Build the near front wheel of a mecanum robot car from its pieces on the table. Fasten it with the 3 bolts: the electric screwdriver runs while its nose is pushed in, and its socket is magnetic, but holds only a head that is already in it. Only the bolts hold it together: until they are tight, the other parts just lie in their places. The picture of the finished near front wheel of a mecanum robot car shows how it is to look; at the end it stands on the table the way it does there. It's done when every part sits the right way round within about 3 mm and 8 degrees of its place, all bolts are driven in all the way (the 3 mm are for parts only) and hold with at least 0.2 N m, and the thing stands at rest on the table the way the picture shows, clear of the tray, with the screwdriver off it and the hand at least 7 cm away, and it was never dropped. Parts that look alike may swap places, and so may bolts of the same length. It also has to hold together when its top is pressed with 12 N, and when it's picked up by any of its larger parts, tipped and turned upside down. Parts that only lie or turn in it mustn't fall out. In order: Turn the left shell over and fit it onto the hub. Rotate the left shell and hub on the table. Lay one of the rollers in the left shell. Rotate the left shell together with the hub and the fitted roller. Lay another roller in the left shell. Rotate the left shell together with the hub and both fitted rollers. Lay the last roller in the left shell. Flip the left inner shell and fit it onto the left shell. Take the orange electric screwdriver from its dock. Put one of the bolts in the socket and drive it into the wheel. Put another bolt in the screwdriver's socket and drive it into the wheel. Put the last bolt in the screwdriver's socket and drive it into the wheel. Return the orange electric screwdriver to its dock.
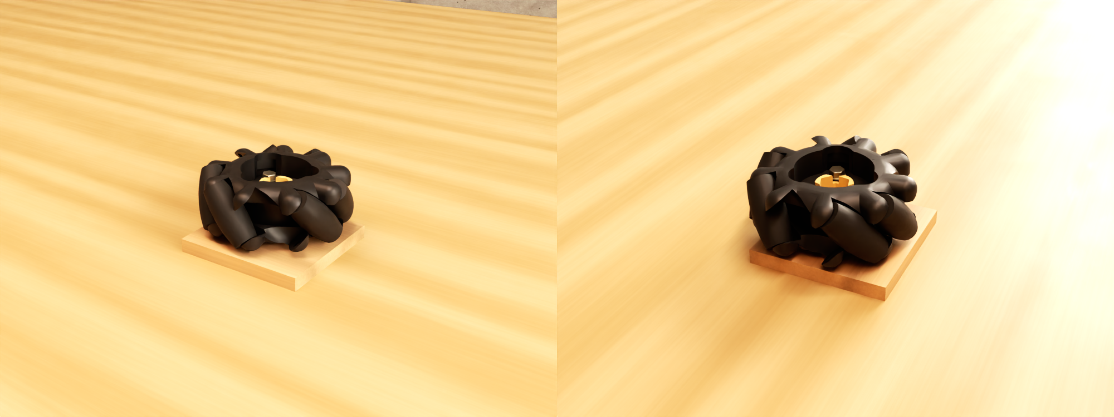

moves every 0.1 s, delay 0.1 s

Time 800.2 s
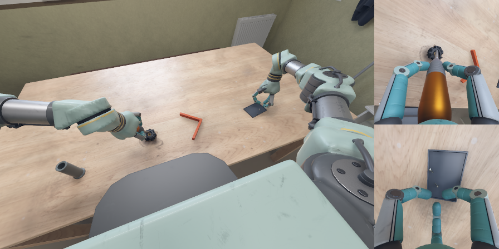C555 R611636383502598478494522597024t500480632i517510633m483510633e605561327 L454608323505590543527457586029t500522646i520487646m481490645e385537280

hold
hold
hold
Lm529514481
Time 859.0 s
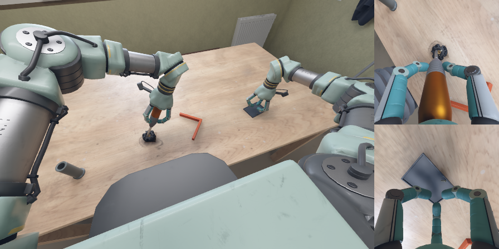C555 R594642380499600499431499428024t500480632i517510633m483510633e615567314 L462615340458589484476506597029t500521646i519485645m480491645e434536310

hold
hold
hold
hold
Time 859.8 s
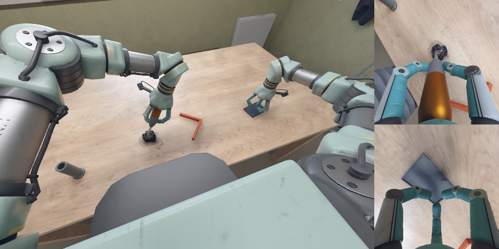C555 R594642380499600499431499428024t500480632i517510633m483510633e615567314 L462615340458589484476506597029t500521646i519485645m480491645e434536310

hold
Lm529513482
hold
Li473521481
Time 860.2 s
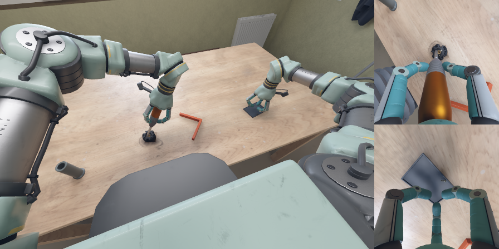C555 R594642380499600499431499428024t500480632i517510633m483510633e615567314 L462615340458589484476506597029t500521646i519485645m480490645e434536310

hold
hold
hold
Li472520481
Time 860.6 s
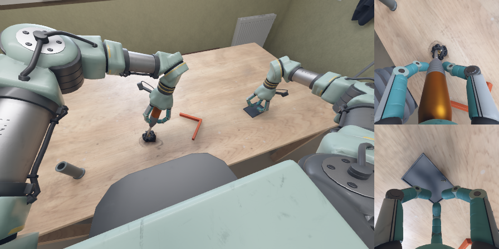C555 R594642380499600499431499428024t500480632i517510633m483510633e615567314 L462615340458589484476507597029t500521646i519485645m481490645e434536310

hold
hold
hold
Lm528514482
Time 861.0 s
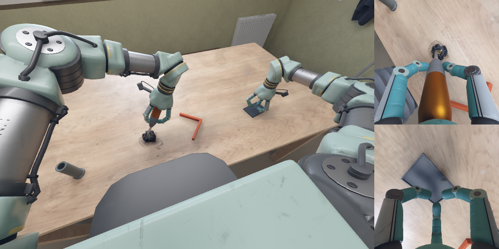C555 R594642380499600499431499428024t500480632i517510633m483510633e615567314 L462615340458589484476507597029t500521646i519485645m481490645e434536310

hold
hold
hold
hold
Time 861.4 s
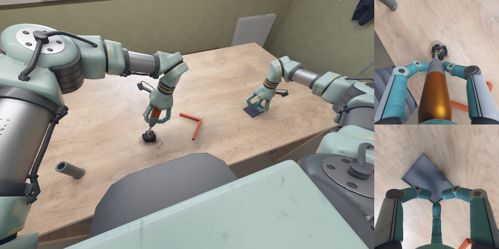C555 R594642380499600499431499428024t500480632i517510633m483510633e615567314 L462615340458589484476507597029t500521646i519485645m481490645e434536310

hold
hold
hold
hold
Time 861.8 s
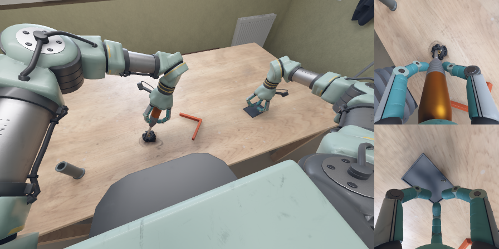C555 R594642380499600499431499428024t500480632i517510633m483510633e615567314 L462615340458589484476507597029t500521646i519485645m481490645e434536310

hold
hold
hold
hold
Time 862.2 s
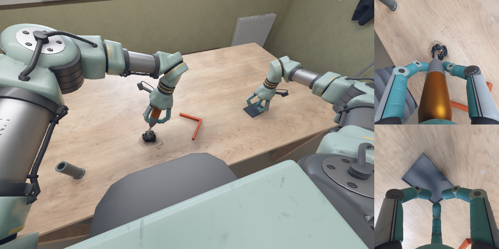C555 R594642380499600499431499428024t500480632i517510633m483510633e615567314 L462615340458589484476507597029t500521646i519485645m481490645e434536310

hold
hold
hold
Lm528515482
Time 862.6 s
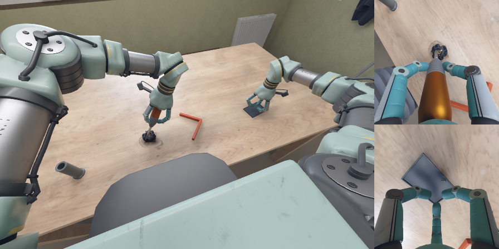C555 R594642380499600499431499428024t500480632i517510633m483510633e615567314 L462615340458589484476507597029t500521646i519485645m481490645e434536310

hold
hold
hold
hold
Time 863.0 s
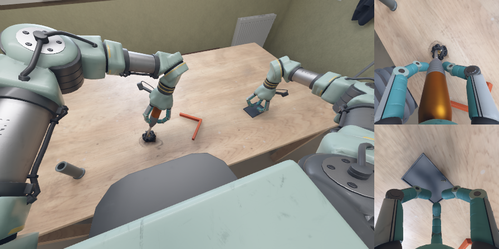C555 R594642380499600499431499428024t500480632i517510633m483510633e615567314 L462615340458589483476507597029t500521646i519485645m480490645e434536310

hold
hold
hold
hold
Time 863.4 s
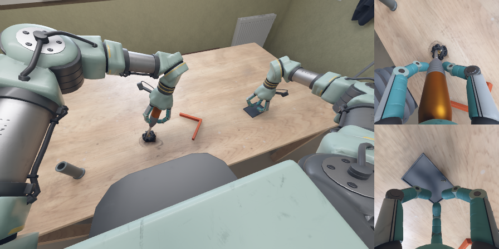C555 R594642380499600499431499428024t500480632i517510633m483510633e615567314 L462615340458589483476507597029t500521646i519485645m480490645e434536310

hold
hold
hold
hold
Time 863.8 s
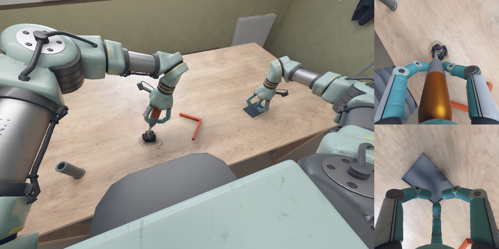C555 R594642380499600499431499428024t500480632i517510633m483510633e615567314 L462615340458589483476507597029t500521646i519485645m480490645e434536310

hold
hold
hold
hold
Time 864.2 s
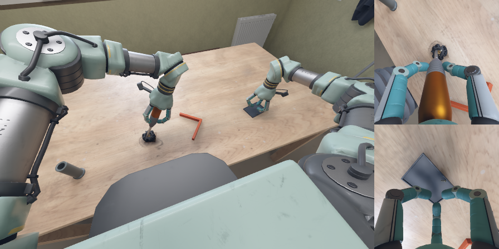C555 R594642380499600499431499428024t500480632i517510633m483510633e615567314 L462615340458589483476507597029t500521646i519485645m480490645e434536310

hold
hold
hold
Lm528514482
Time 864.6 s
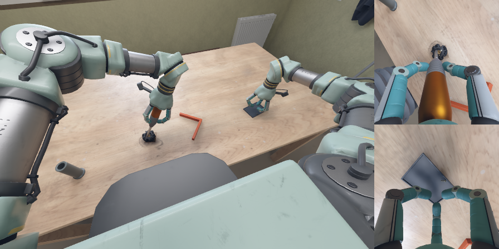C555 R594642380499600499431499428024t500480632i517510633m483510633e615567314 L462615340458589483476507597029t500521646i519485645m480490645e434536310

hold
hold
hold
hold
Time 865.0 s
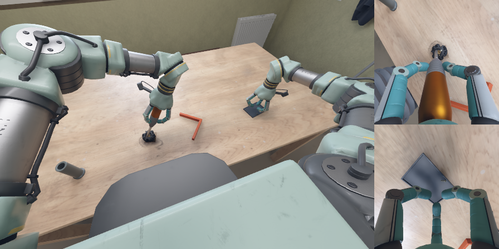C555 R594642380499600499431499428024t500480632i517510633m483510633e615567314 L462615340458589483476507597029t500521646i519485645m480490645e434536310

hold
hold
hold
hold
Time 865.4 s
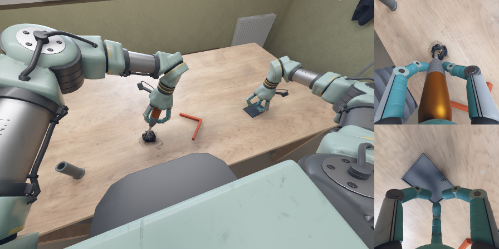C555 R594642380499600499431499428024t500480632i517510633m483510633e615567314 L462615340458589483476507597029t500521646i519485645m480490645e434536310

hold
hold
hold
Li472519481
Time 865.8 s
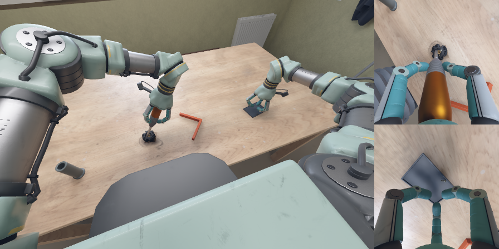C555 R594642380499600499431499428024t500480632i517510633m483510633e615567314 L462615340458589483476507597029t500521646i519485645m480490645e434536310

hold
hold
hold
hold
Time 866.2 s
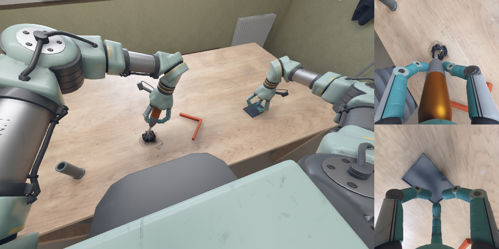C555 R594642380499600499431499428024t500480632i517510633m483510633e615567314 L462615340458589483476507597029t500521646i519485645m480490645e434536310

hold
hold
hold
hold
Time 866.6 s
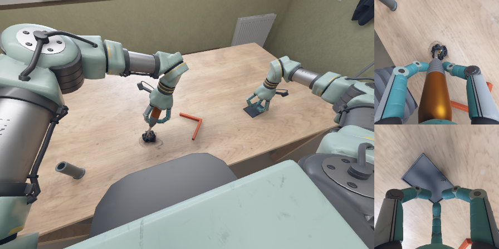C555 R594642380499600499431499428024t500480632i517510633m483510633e615567314 L462615340458589483476507597029t500521646i519485645m480490645e434536310

hold
hold
hold
Li472520480
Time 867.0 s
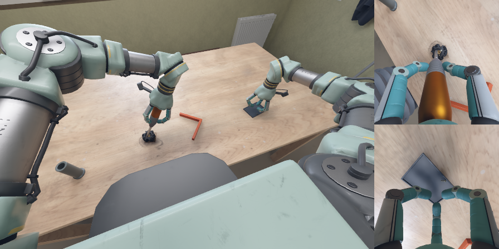C555 R594642380499600499431499428024t500480632i517510633m483510633e615567314 L462615340458589483476507597029t500521646i519485645m480490645e434536310

hold
hold
hold
hold
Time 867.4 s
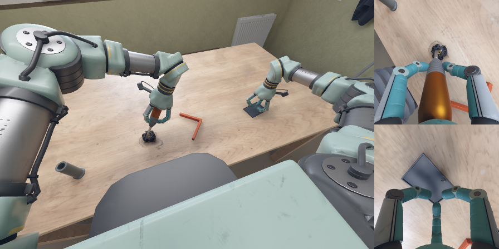C555 R594642380499600499431499428024t500480632i517510633m483510633e615567314 L462615340458589483476507597029t500521646i519485645m480490645e434536310

hold
hold
hold
hold
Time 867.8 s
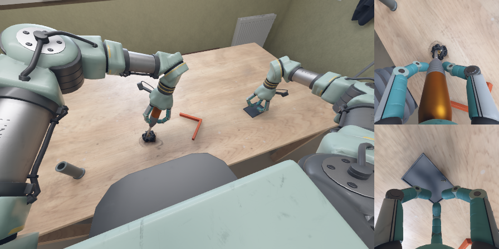C555 R594642380499600499431499428024t500480632i517510633m483510633e615567314 L462615340458589483476507597029t500521646i519485645m480490645e434536310

hold
hold
hold
hold
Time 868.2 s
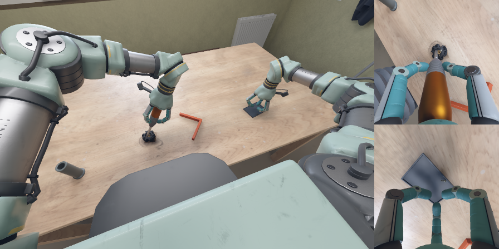C555 R594642380499600499431499428024t500480632i517510633m483510633e615567314 L462615340458589483476507597029t500521646i519485645m480490645e434536310

hold
hold
hold
hold
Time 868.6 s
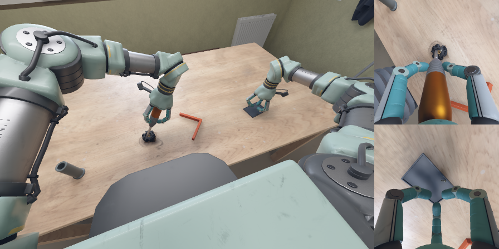C555 R594642380499600499431499428024t500480632i517510633m483510633e615567314 L462615340458589483476507597029t500521646i519485645m480490645e434536310

hold
hold
hold
hold
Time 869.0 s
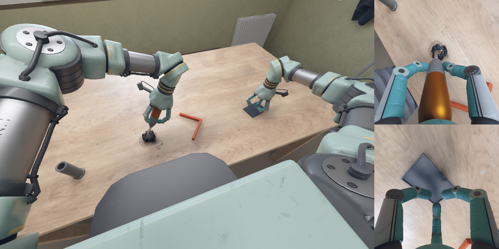C555 R594642380499600499431499428024t500480632i517510633m483510633e615567314 L462615340458589483476507597029t500521646i519485645m480490645e434536310

hold
hold
hold
hold
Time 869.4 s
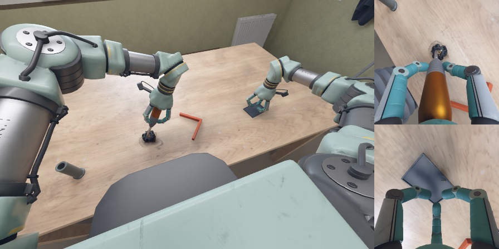C555 R594642380499600499431499428024t500480632i517510633m483510633e615567314 L462615340458589483476507597029t500521646i519485645m480490645e434536310

hold
hold
hold
hold
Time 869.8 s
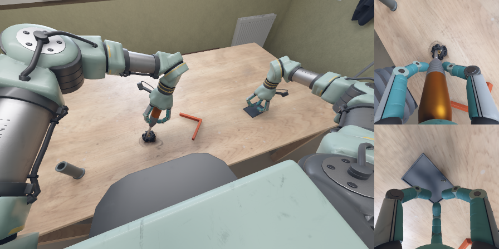C555 R594642380499600499431499428024t500480632i517510633m483510633e615567314 L462615340458589483476507597029t500521646i519485645m480490645e434536310

hold
hold
hold
hold
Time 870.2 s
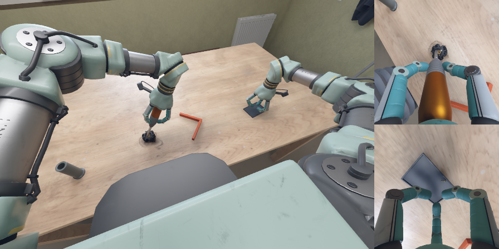C555 R594642380499600499431499428024t500480632i517510633m483510633e615567314 L462615340458589483476507597029t500521646i519485645m480490645e434536310

hold
hold
hold
hold
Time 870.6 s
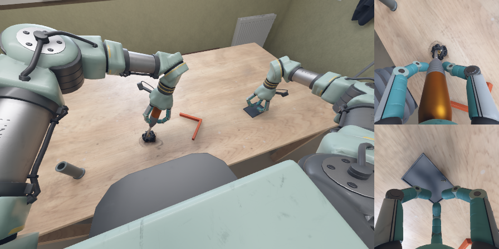C555 R594642380499600499431499428024t500480632i517510633m483510633e615567314 L462615340458589483476507597029t500521646i519485645m480490645e434536310

hold
hold
hold
hold
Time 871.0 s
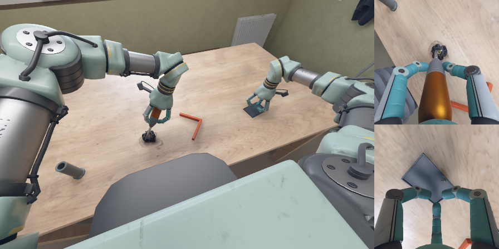C555 R594642380499600499431499428024t500480632i517510633m483510633e615567314 L462615340458589483476507597029t500521646i519485645m480490645e434536310

Li472521480
R500498498500501500500
R502498495500505500500
R505499491500510500500 L500498499
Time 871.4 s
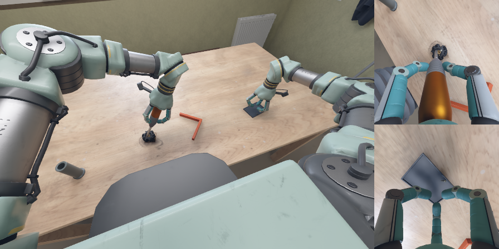C555 R594642380499600499430499428024t500480632i517510633m483510633e615567314 L462615340458589483476507597029t500521646i519485645m480490645e434536310

R507499488500513500500 L501496499
R508499487500514500500 L502494499
R506499490500510500500 L503490500
L505485501
